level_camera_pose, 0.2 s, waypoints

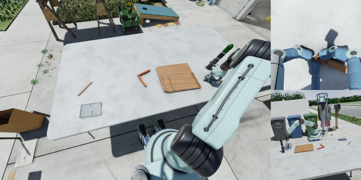R 636 645 445, 0 100 0, 99 0 -14, 17, tips 0 -17 131, 14 8 131, -15 8 131. Base. Head -14 62. Camera 650, 0 88 47, 100 0 0
R659661361500600500599500486017t500500500i500500500m500500500 B500500500 E500500

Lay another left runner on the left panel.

R659654361500600500599500486014i498500499m502500499 E499499
